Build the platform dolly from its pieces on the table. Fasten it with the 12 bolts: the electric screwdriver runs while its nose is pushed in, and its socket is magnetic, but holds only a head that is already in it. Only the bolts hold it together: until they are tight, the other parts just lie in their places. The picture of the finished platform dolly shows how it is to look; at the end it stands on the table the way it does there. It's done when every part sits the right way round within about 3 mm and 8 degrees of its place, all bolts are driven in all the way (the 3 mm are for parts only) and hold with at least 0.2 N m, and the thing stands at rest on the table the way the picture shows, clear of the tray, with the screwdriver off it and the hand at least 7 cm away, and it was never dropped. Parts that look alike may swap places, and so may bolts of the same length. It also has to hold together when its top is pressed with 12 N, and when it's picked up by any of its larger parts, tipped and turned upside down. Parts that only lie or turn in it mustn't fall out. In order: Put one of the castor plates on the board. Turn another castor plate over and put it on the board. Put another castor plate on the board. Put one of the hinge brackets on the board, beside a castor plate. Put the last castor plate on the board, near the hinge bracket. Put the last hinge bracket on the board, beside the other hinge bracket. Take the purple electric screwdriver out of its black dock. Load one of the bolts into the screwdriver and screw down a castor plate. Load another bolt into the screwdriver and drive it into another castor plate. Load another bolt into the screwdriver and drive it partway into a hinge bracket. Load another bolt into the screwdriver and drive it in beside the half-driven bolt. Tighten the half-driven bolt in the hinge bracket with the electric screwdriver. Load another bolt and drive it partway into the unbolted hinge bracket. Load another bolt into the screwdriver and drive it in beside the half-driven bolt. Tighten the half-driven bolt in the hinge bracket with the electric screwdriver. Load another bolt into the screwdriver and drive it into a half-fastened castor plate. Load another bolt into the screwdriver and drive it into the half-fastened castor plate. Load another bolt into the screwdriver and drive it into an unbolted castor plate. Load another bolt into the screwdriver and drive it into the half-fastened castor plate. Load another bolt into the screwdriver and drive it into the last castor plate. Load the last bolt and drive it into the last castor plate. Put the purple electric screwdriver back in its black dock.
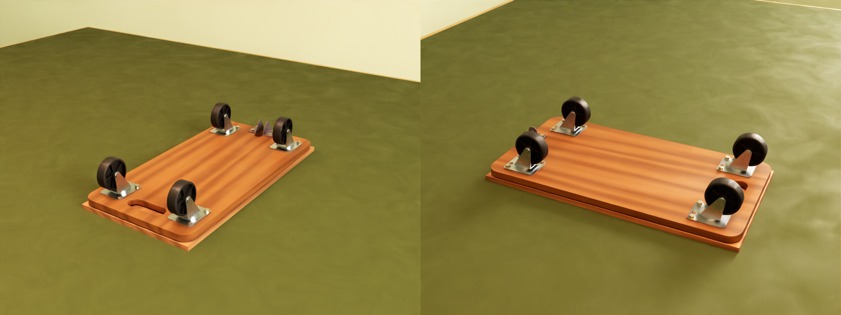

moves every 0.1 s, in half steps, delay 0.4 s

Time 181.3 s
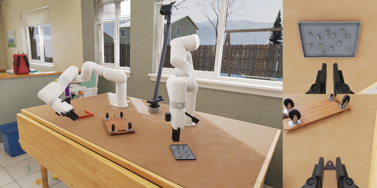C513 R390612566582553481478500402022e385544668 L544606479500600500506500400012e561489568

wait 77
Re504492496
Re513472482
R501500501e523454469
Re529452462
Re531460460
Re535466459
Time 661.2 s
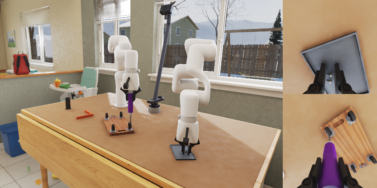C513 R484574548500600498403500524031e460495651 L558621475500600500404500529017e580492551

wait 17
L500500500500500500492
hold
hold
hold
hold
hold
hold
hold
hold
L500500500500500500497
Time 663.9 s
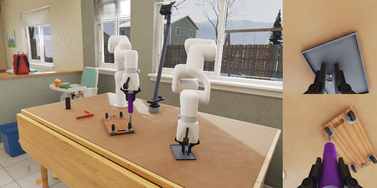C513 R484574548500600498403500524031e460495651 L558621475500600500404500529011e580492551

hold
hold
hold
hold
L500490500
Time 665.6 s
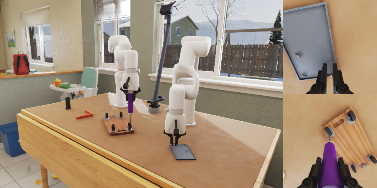C513 R484574548500600498403500524031e460495651 L541617493500600499400500505010e575487564

L492516506
L500512500
L499510499
hold
L499504499
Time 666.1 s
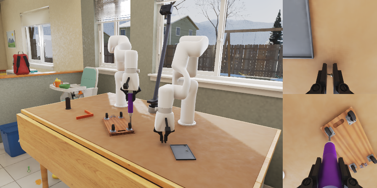C513 R484574548500600498403500524031e459495651 L532620502500600500400500492010e573488564

L499504499
L500504500
L500504500
hold
hold
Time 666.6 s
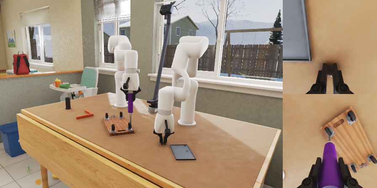C513 R484574548500600498403500524031e460495651 L532622502499600500400499492010e573488563

hold
hold
hold
L500502500
L500500500499500499505
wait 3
L500496500500500500494
L501484501500502500500
L501480501500510500500
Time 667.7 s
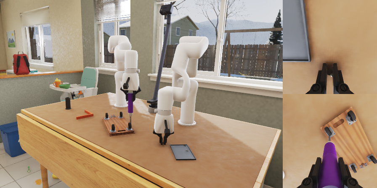C513 R484574548500600498403500524031e460495651 L532622502500600499400500492016e573488563

L503488500500524500500
L503498503501538499500
L504498504500550500500
L504498504500556500500
L504498504500560500500
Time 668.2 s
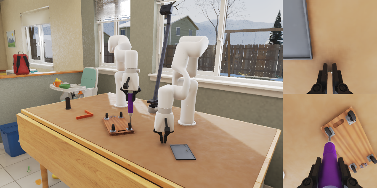C513 R484574548500600498403500524031e459495651 L532619502500600499400500498009e573487565

L503498506500562500500
L504498504500560500500
L506500503500560500500
L504500504500562500500
L506500505501560499500
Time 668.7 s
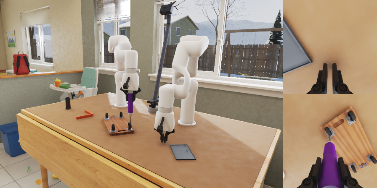C513 R484574548500600498403500524031e460495651 L533619503500600499411500546009e574487567

L504500504500560500500
L507500504500560500500
L506500505500554500500
L503500503500544500500
L501500501500532500500
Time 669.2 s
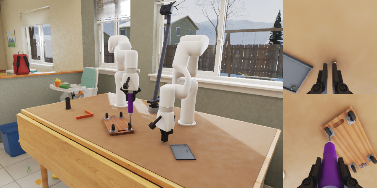C513 R484574548500600498403500524031e460495651 L534618504500600499451501587009e575486568

L500500500500520500500
hold
hold
hold
hold
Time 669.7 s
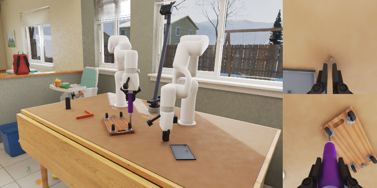C513 R484574548500600498403500524031e460495651 L535618505500600499490501600009e575486569

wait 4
L500504500
L500512500
L500514503
L499512501
L500508500
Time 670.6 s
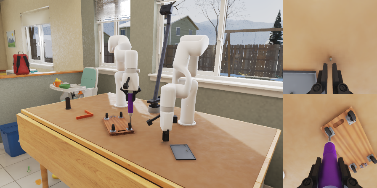C513 R484574548500600498403500524031e460495651 L535619505500600499492501600009e575486569

L500506500
L500506500
L500506500
hold
L500502500
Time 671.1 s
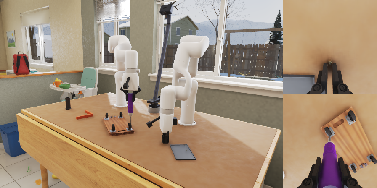C513 R484574548500600498403500524031e460495651 L535621505500600499492501600009e575487566

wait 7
L500502500500500500491
hold
hold
L501502499499500501500
hold
L500502500
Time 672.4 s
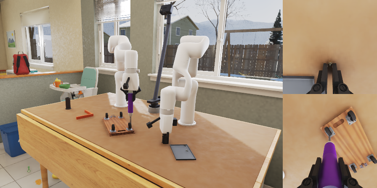C513 R484574548500600498403500524031e460495651 L535622505500600500492500600007e574487565

L500500500
L500494500
L500488500
L499486499
L500490500
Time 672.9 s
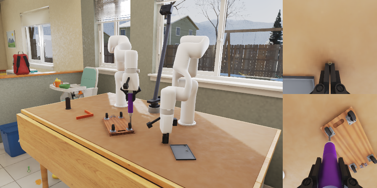C513 R484574548500600498403500524031e460495651 L535622505499600499492501600002e575487565

L500494500
hold
hold
hold
hold
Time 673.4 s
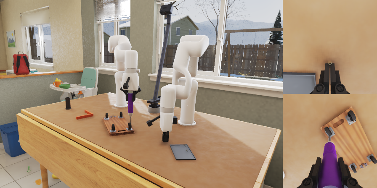C513 R484574548500600498403500524031e460495651 L535619505499600499492501600002e575486568

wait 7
R497508503 L500498500
R493502502501500499500 L500490500
R485498502500500494500 L500482500
R469502507499500489500 L499474501
R458506511496500483500 L499472501
R454510512496502480500 L497472503501502501500
R452514511496502480500 L497472506502502504500
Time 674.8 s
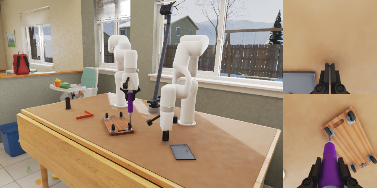C513 R483573548502600498403503524031e459494652 L535618505499600499492501600002e575486570

R450516514495500479500 L493468507499504507500
R447518514495500479500 L492470512499506510500
R451520512496500480500 L488468516501508514500
R457520509496500483500 L487470518501508517500
R461522510496500483500 L487474518499510518500e505500545
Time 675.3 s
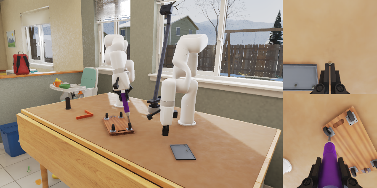C513 R471575550525596492407527524031e453491659 L534610506496600499493501600002e576484579

R471518509496500486500 L488480519501510517500
R483506506497500492500 L487486520501510517500
R497492503498500496500 L487492520501510520500
R503476500 L487496520501510520500
R500462497 L484498521502510518500
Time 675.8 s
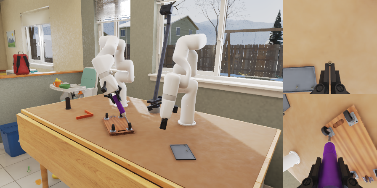C513 R461579553547587487416549521031e448490660 L531602511482598500502501600002e578484591

R491446498 L484500521502510518500
R490436499 L484502521502510518500
R498426493498500496500 L483506522502510518500
R516430479498500493500 L483510522504510520500
R547456457498500487500 L485514522505510518500
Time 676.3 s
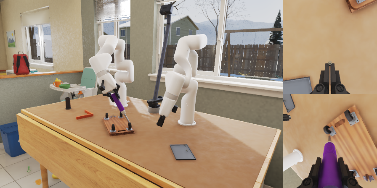C513 R460573553549586487416550521031e448489663 L527601517465594503511501599002e581484594

R575490441498500485500 L487516520504508517500
R578518441498498485500 L488516519502508515500
R558518448495500487500 L487512515502506513500
R538518464495502490500 L485506513503506508500
R527508479 L483496509502504507500
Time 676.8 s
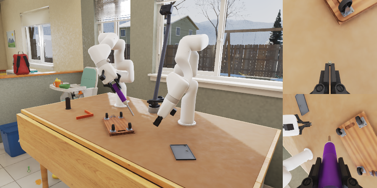C513 R469560545555582486420557521031e448491659 L523604523451586510520500598002e582484591

R512496487497502497500 L483488506
R511496491500500497500 L486486506
R508492491 L489488503
R507492493 L493492502
hold
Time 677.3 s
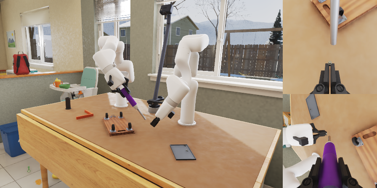C513 R479563537560578484424562519031e448495651 L519605526444582513524501597002e581484589

R500500500
L501498499
hold
hold
hold
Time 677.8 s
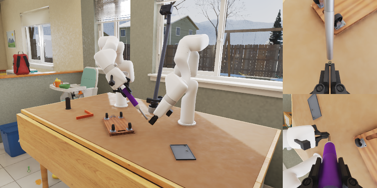C513 R480563535561578484425563519031e448496650 L517603526444582514525501597002e582484591

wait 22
L499500501
L496496502
L492492503
L493490502
L494492500
L494494500
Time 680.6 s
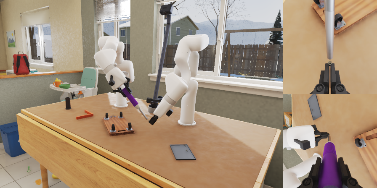C513 R480563535561578484425563519031e448495650 L517602527444582514524500597002e582484591

L494494500
hold
L497496500
hold
hold
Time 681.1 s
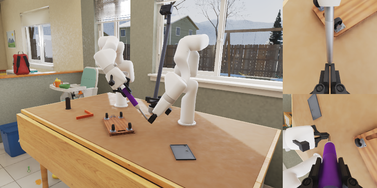C513 R480562535561578483425563519031e448495650 L515600527445582513524500597002e583484592

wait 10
L497500500
L496502499
L496502499
L496500499
R503498500496494499500
R503498500489484501500 L500496500
R504498501478472504500
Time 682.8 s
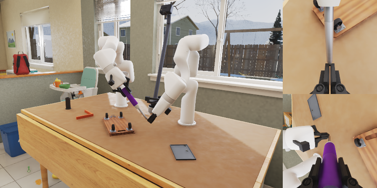C513 R480562535560578483425563519031e448495650 L515601527445582514524500597002e582484592

R504498501465456506500
R501498501454442509500
R501498501447432511500
R501496501445430513500
R500496500450434511500
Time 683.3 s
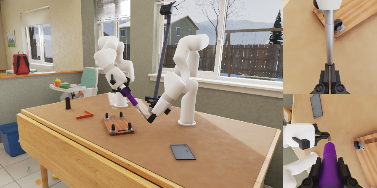C513 R480562535560578483421561499031e447495651 L514600527445582514525501597002e582484592

R500498500458446508500
R499498501470460503500
R501498501482474502500
hold
hold
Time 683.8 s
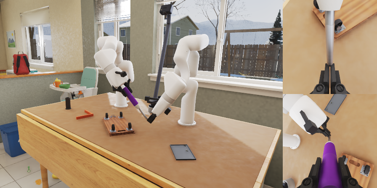C513 R481562535562577483438534430031e445495651 L514600527444582514525501597002e582484592

hold
hold
L500500500
hold
hold
hold
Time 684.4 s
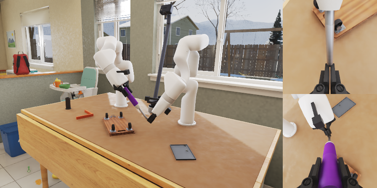C513 R481562535562576483448524418031e445495651 L515600527444582514525501597002e582484592

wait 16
L500502500500500500514
L500502500500500500506
hold
hold
hold
L507510498
R500498500497500500500 L518524495
R500496494500506503500 L532532489
R499494489502514507500 L540532480498502496500
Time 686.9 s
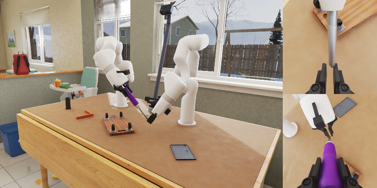C513 R481562536563576484449524418031e444496651 L514600527444582514525501597012e582484592

R502490480505526513500 L551516462498504487500
R504490471509536517500 L555492445495508479500
R508486467512542519500 L562480432492510476500
R504486466512546522500 L569484427491512471500
R503486470514546521500 L569490424491512471500
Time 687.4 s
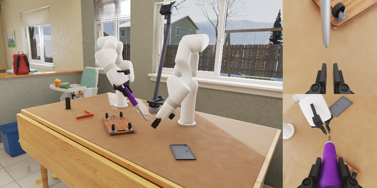C513 R481561533556580479439522424031e446495651 L524607522448584514526500597012e580484585

R500488473515546519500 L567496420489512471500
R499486480518546519500 L570502420489512471500
R499486486519546517500 L570502417487512469500
R500490494519544515500 L567510426489512471500
R499492504522544515500 L560522433487512472500
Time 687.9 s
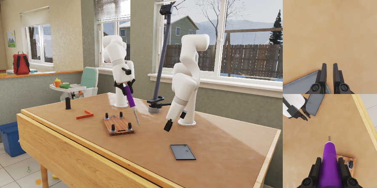C513 R482559525529592473410516458031e454497648 L541604502471595510536501593012e580484579

R495490520523544513500 L548534447489508479500
R495486538523542510500 L531538460492506485500
R488486564520536508500 L520540475495504490500
R483490587516526506500 L507534490
R484502583510516504500 L501524499
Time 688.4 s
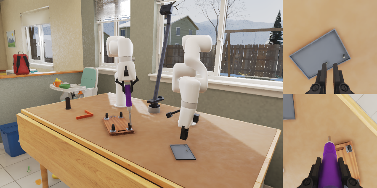C513 R482556525506599486400506501031e461504639 L558608484495600502546500589012e578486566

R492522560507508501500
R496540537507504501500 L499502501
R498544517
R499540507
R500538503
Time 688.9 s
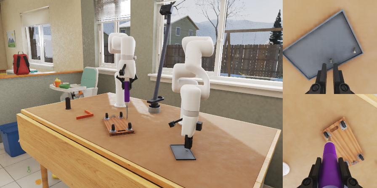C513 R478557544499600498403500524031e460495651 L561616480500600500547500588012e577489559

R500522500500502500500
hold
R500498500
hold
hold
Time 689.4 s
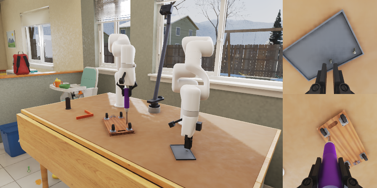C513 R478567546499600499403499525031e460495652 L561616481500600500547500588012e577489560

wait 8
R499500499
R498508496
R497514494
R498514496
R498510496
